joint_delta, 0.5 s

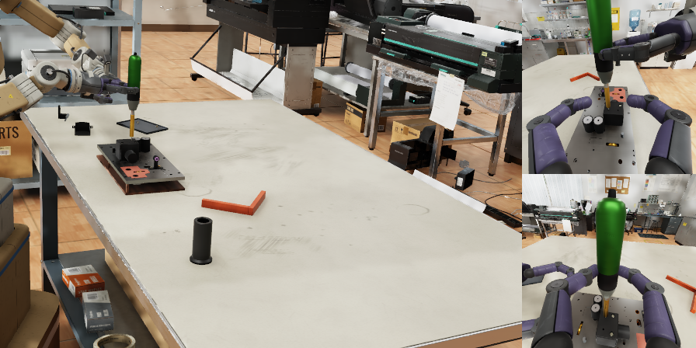R joints 29 26 -55 117 11 -40 122, 505 -45 992, 84 52 -16, 53 -85 1, 21, tips 0 -21 145, 0 17 146. L joints 49 38 -80 104 3 -7 145, 470 12 940, 52 -83 -17, -85 -53 0, 47, tips 0 32 130, 0 -31 131. Torso joints 483. Base. Camera 833 -2004 1457, 2 94 -33, 100 1 8

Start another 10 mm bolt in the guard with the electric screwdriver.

R500496499500503498496485t500525489i500462478 L500500500500500500500499t500499500i500500500
